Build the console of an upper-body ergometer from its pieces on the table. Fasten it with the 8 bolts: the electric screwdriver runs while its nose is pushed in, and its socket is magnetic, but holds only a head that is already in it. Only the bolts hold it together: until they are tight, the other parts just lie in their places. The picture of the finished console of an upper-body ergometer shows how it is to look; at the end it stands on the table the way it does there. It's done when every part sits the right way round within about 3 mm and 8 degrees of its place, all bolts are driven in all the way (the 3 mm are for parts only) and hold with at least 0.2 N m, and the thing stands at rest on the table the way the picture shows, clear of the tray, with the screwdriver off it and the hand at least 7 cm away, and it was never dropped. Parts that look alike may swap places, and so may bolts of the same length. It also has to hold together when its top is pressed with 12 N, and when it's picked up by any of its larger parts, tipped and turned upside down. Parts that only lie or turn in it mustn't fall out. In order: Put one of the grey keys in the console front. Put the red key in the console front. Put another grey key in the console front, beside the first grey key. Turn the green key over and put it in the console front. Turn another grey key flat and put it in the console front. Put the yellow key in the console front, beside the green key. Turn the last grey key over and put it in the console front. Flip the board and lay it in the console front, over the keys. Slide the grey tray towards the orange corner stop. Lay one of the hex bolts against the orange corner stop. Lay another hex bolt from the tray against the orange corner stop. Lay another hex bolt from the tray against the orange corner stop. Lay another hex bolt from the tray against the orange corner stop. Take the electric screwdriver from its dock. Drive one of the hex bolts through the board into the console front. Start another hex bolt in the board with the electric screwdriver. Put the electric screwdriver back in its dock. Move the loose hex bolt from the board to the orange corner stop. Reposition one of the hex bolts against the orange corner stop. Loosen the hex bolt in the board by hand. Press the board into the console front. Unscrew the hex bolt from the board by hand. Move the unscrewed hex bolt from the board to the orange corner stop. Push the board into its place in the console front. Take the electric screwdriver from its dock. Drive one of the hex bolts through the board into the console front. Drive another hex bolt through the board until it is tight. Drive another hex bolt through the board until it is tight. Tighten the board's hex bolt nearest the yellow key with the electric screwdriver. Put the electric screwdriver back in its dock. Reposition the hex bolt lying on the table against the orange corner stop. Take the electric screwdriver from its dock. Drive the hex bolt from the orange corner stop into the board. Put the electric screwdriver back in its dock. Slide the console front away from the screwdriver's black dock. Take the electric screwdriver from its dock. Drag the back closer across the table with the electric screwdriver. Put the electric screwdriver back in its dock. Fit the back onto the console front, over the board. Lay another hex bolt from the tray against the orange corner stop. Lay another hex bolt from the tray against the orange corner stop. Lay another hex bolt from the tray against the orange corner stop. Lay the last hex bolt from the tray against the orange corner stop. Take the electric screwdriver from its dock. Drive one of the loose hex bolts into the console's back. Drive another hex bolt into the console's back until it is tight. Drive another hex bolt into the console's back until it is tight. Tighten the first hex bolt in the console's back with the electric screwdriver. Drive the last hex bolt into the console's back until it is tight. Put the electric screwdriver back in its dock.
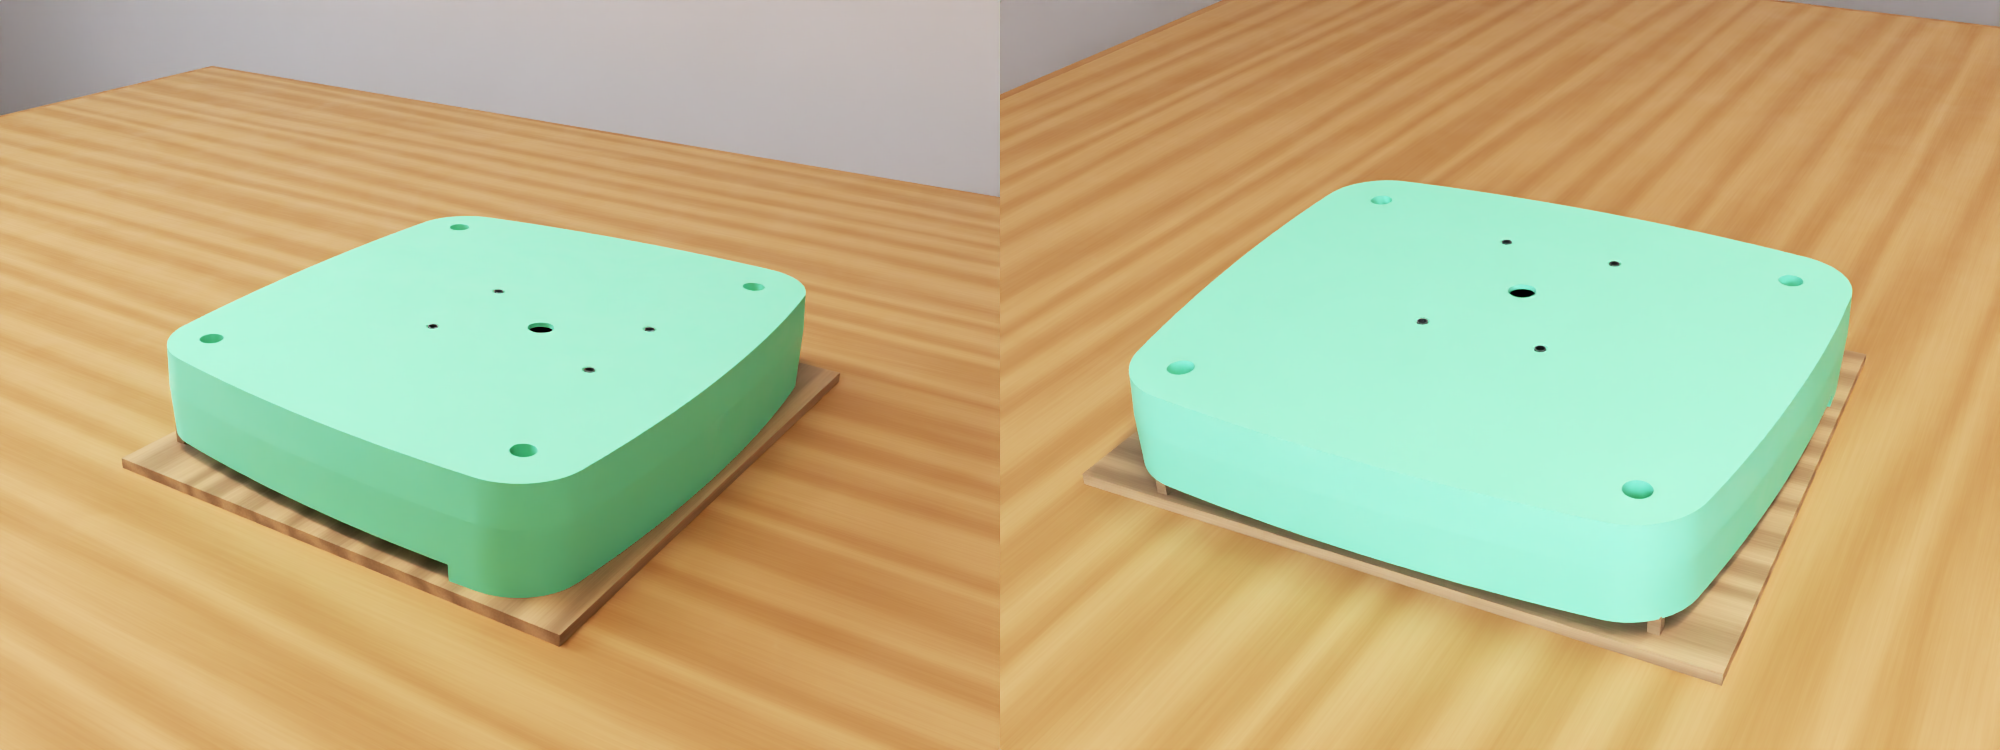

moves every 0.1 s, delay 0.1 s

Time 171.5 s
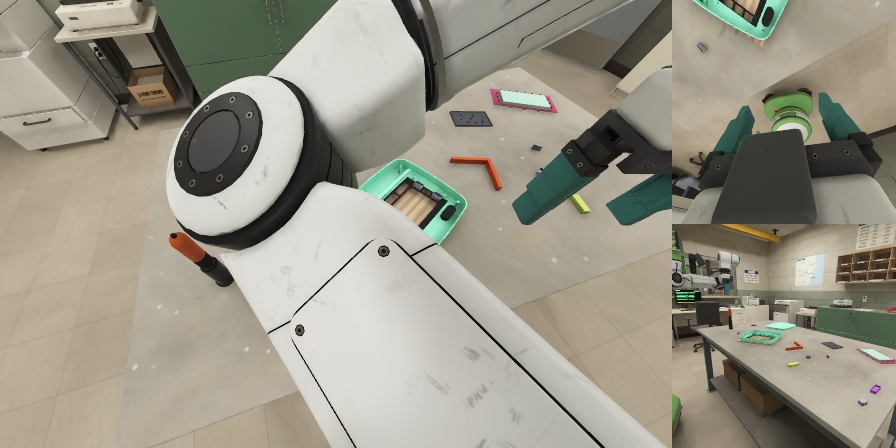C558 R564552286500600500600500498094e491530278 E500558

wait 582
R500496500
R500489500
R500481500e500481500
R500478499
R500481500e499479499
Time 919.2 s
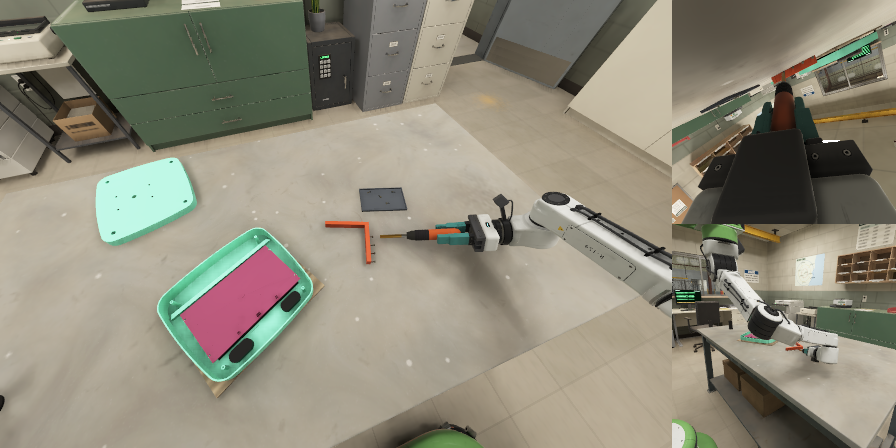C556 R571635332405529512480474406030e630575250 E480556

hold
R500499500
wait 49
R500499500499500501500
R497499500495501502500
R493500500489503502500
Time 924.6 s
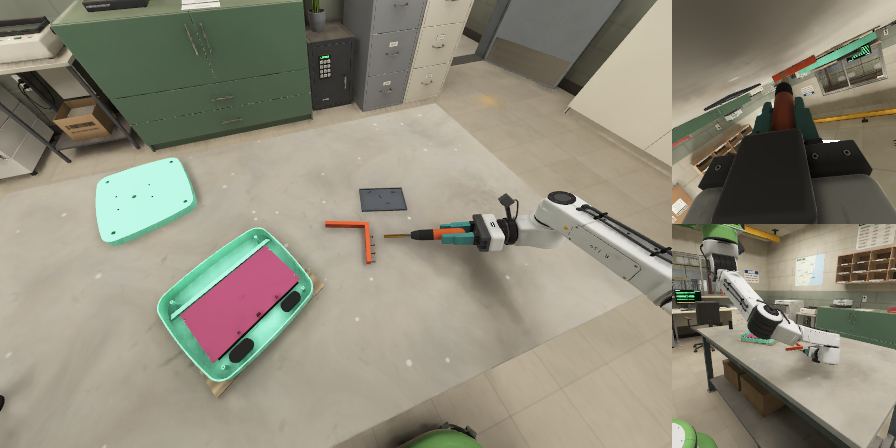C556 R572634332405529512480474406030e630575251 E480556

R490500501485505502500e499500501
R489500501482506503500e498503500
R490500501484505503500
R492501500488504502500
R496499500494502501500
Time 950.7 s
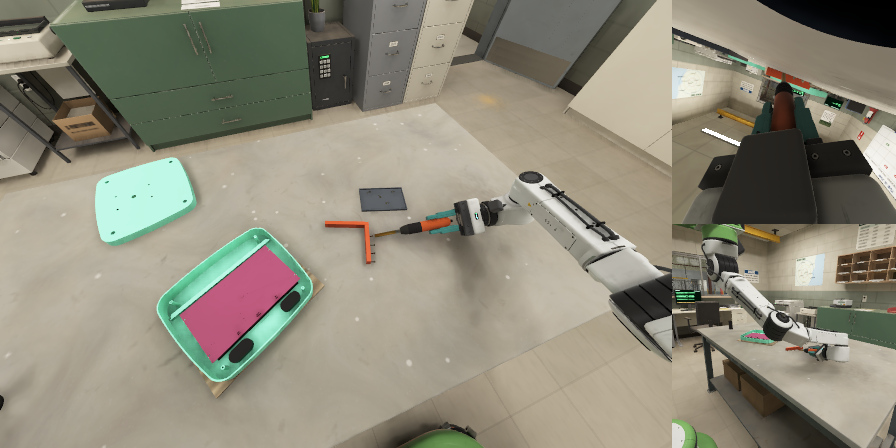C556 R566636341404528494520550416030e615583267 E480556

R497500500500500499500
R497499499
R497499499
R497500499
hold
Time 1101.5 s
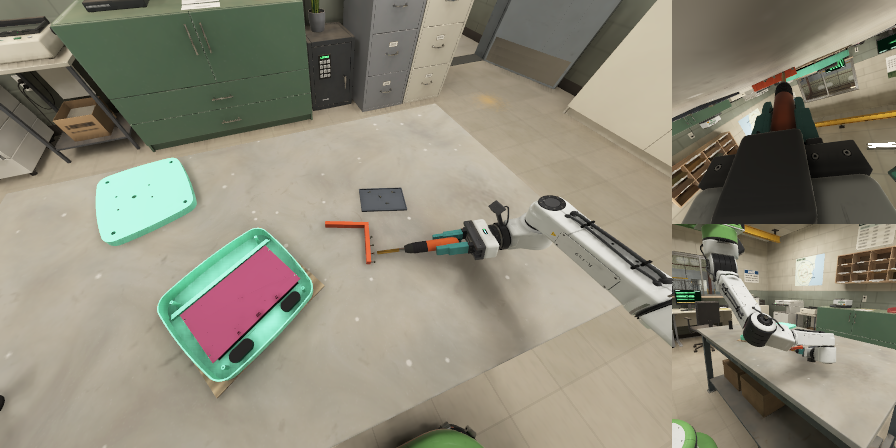C556 R566636324404529499494479402030e626583247 E480556

R499502500
hold
R499501500
R500502500
R500499500
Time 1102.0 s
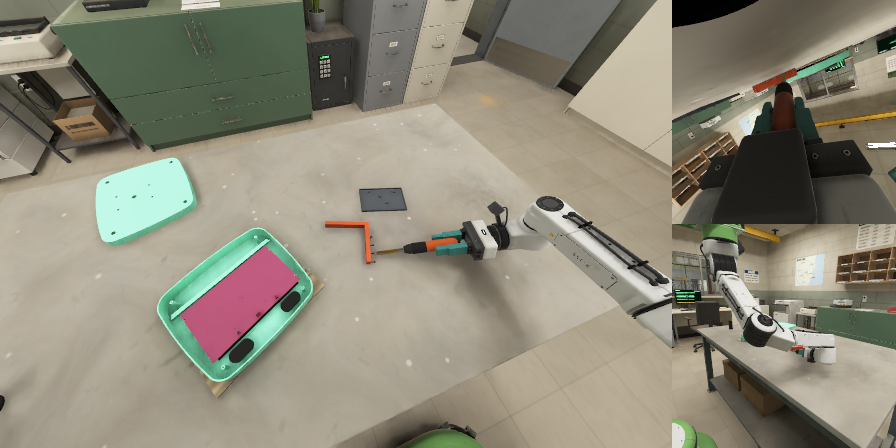C556 R566637324404528499495479402030e625584247 E480556

hold
hold
hold
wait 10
R499500500
R498500500
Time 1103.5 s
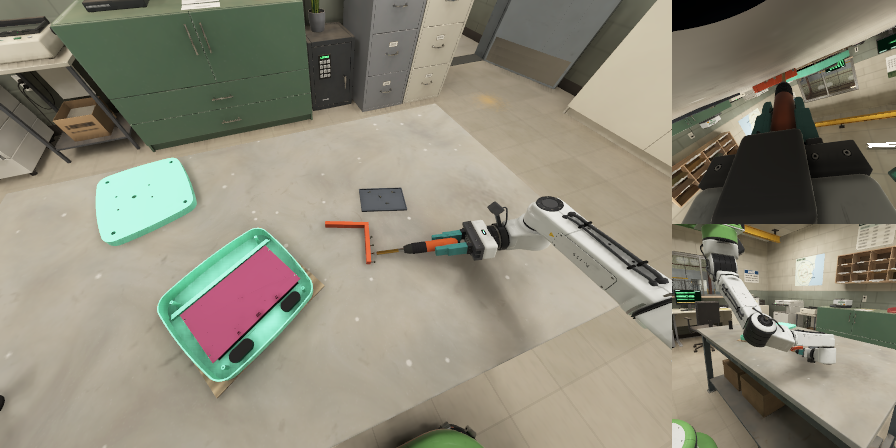C556 R566636324404528499494479402030e625583247 E480556

R497500500
R497499500
hold
R498499499
hold
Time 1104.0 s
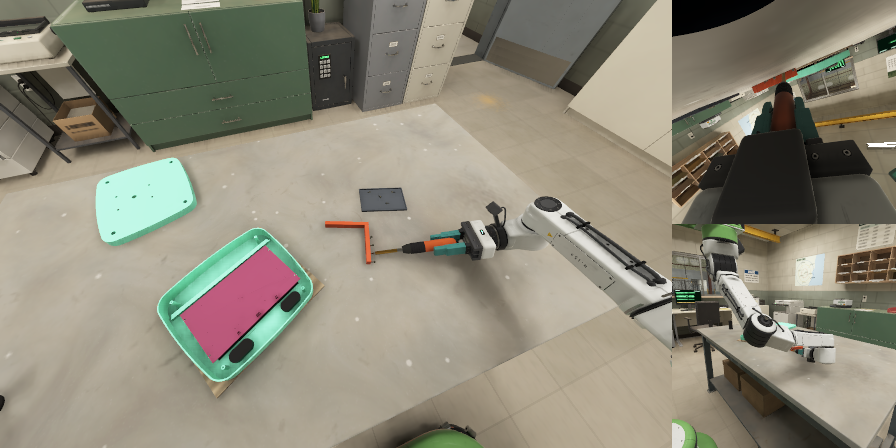C556 R565637324404528499494479402030e625584247 E480556

hold
hold
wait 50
R500499501
hold
hold
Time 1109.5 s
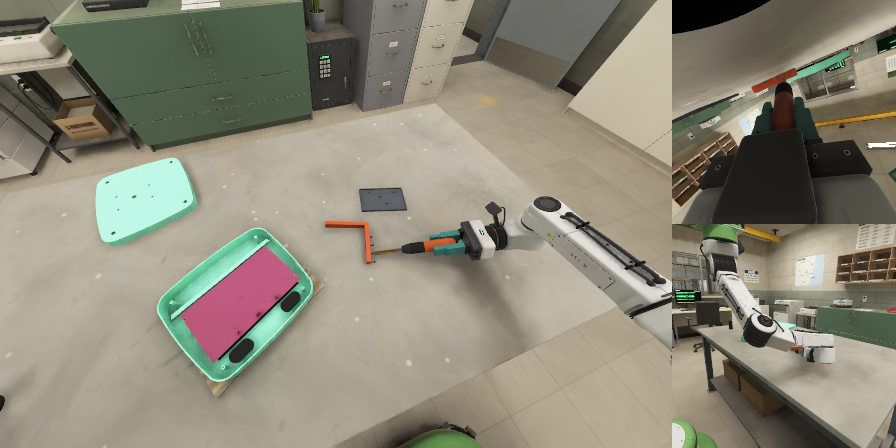C556 R565636324404528499495479402030e625584247 E480556

hold
hold
hold
hold
hold
hold
hold
hold
hold
R500499499
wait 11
R499500500
R498500500
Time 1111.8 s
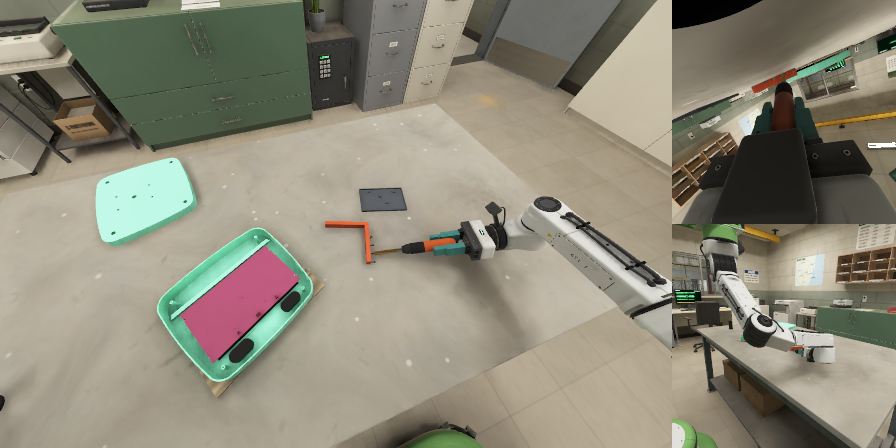C556 R565636324404528499494479402030e625584247 E480556

R497500500
R497499500
hold
hold
R498500500
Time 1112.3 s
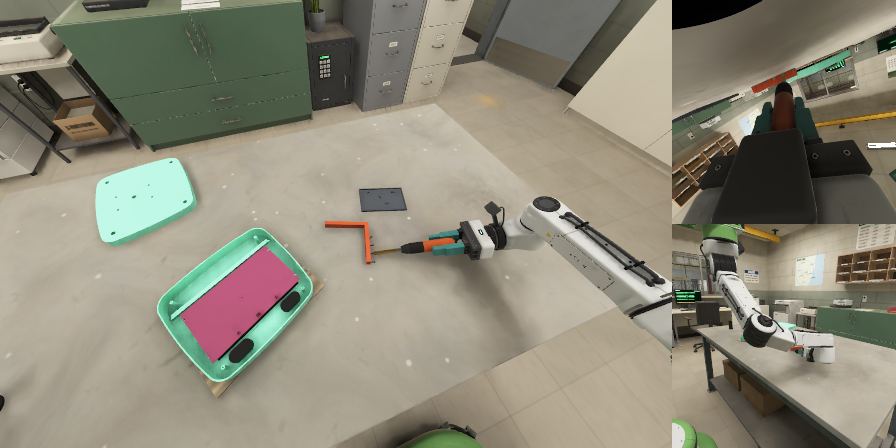C556 R564636324404529499494479402030e625584247 E480556

hold
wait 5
R499499500
R502498500
R507497500
R514496500
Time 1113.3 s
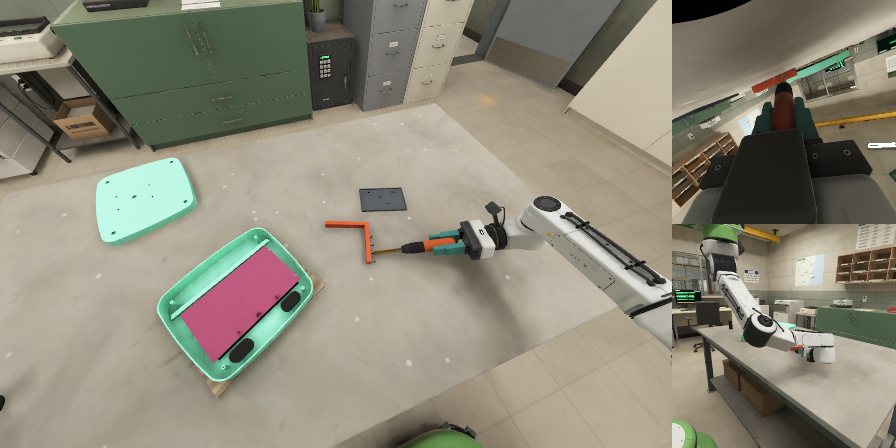C556 R565636324404529499494479402030e625583247 E480556

R518495500
R517495500
R513496499
hold
hold
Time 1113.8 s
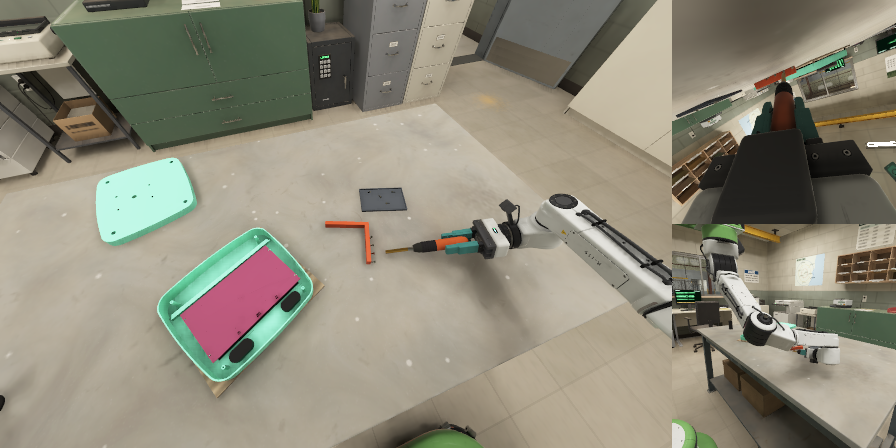C556 R572634324404529499494479402030e627582247 E480556

R500499500
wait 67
R497499500497501501500
R493500500492502500500
R489501499489503500500
R488501499488504500500
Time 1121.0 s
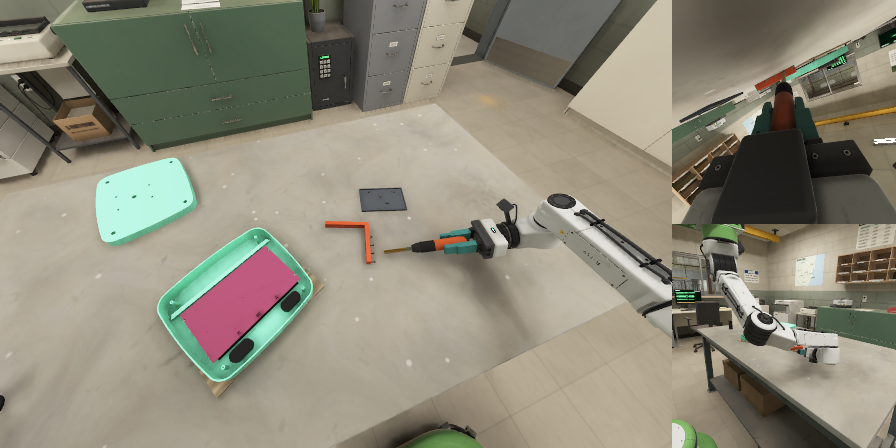C556 R571635324404529499492472404030e627582247 E480556

R489500499489503501500
R492500500490503500500e502495504
R495500500494502500500
hold
R499499499499500501500
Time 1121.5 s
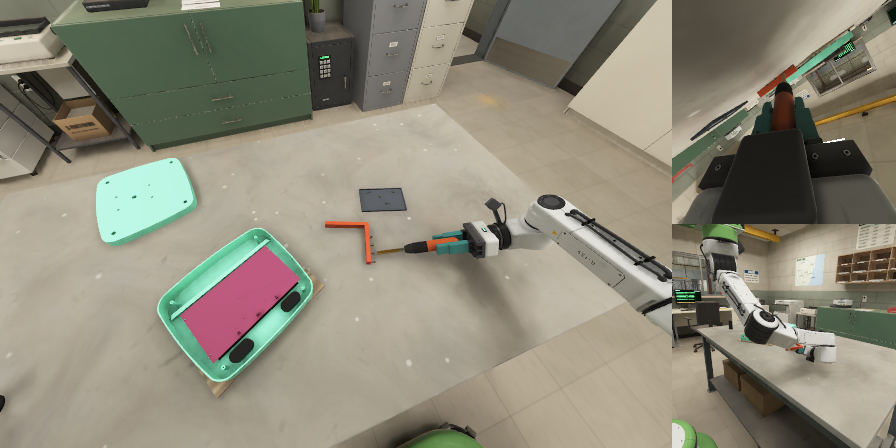C555 R568632324404529500487457411030e629577248 E480556

hold
hold
R500499500
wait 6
R500500500
R500501500
R500502500
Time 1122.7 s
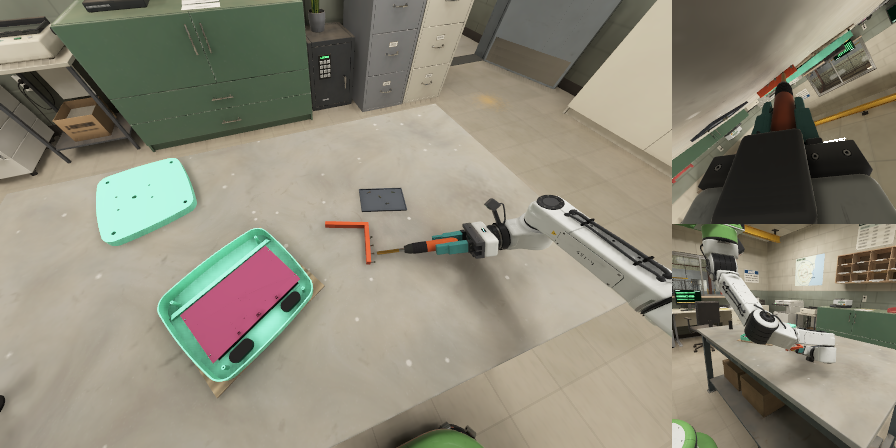C556 R566636324404529499488456411030e627581248 E480556

hold
R500501501
R500502501
R500499500
hold
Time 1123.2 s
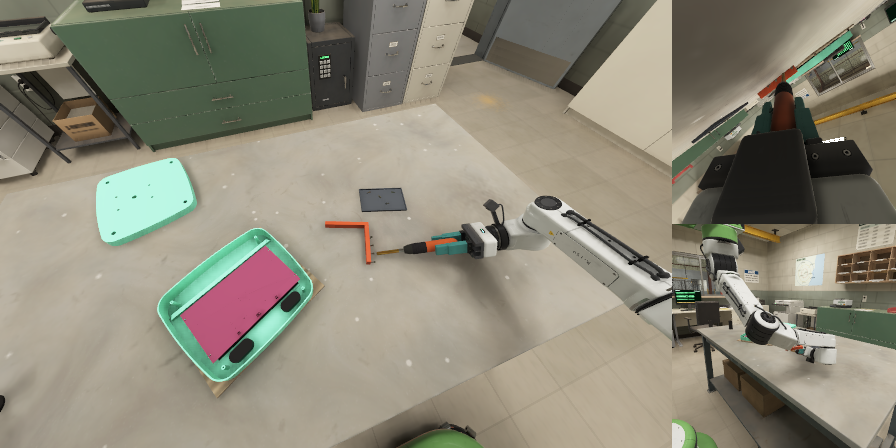C555 R568633324404528499489456411030e628577249 E480556

hold
hold
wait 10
R500500500
R499500500
R498500500
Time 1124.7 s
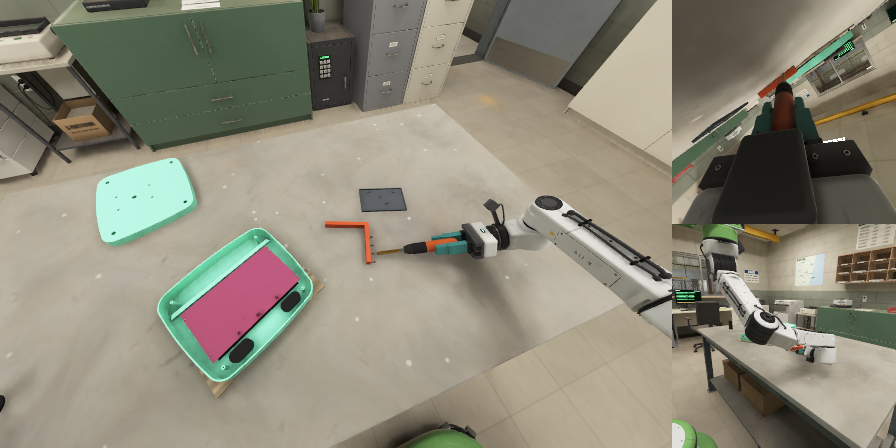C555 R568633324404528499488456411030e628577248 E480556

R497500500
R497500500
hold
hold
hold
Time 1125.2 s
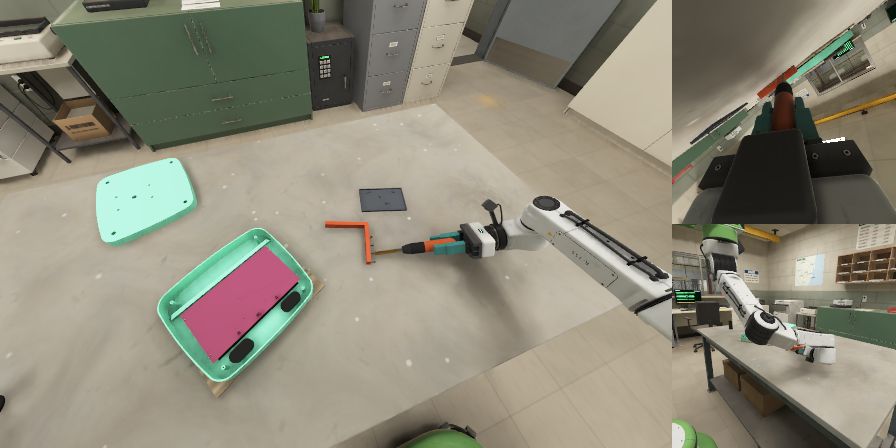C556 R565637324404528499488456411030e626581249 E480556

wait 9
R499500500
R498500501
R497500501
R497500500
R498500500
R498500500
hold
hold
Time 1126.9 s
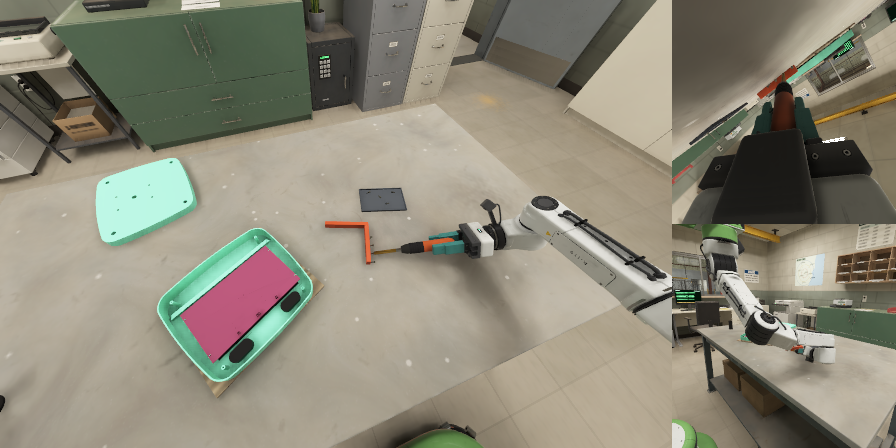C555 R566633324404528499488456411030e627578249 E480556

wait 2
R499500500
R503499500
R507497499
R514496499
R517495500
R517495500
